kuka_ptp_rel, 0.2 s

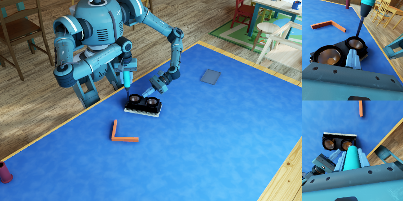R joints 82 39 -77 123 -92 99 -53, 358 -113 195, 2 1 -100, -69 -73 -2, 33. L joints 53 35 -80 89 129 -50 93, 394 -21 67, -25 -88 -40, -96 28 -1, 0. Torso joints 368. Base. Camera 1231 -883 1056, -51 56 -65, 73 68 2

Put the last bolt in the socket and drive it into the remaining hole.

R: GRIP(0.0)
